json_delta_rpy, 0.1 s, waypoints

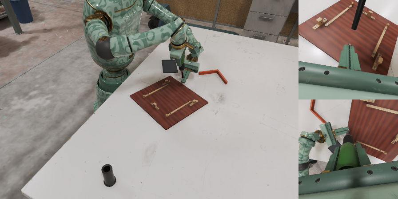R 571 -223 248, 1 44 -90, -1 -90 -44, 36. L 573 -121 55, -1 -83 -55, -100 1 1, 2. Base. Camera 815 -1074 792, -32 66 -68, 90 44 0

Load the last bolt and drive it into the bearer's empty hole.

{"right": {"position": {"x": 0.2, "y": 1.0, "z": 0.1}, "rotation": {"roll": -0.1, "pitch": 0.0, "yaw": 0.1}, "grip": 0.01}, "left": {"position": {"x": 0.0, "y": 0.0, "z": 4.0}, "rotation": {"roll": -1.3, "pitch": 0.2, "yaw": 0.0}, "grip": 0.00}, "base": {"forward": 0.0, "left": -0.2, "turn_left": 0.0}}
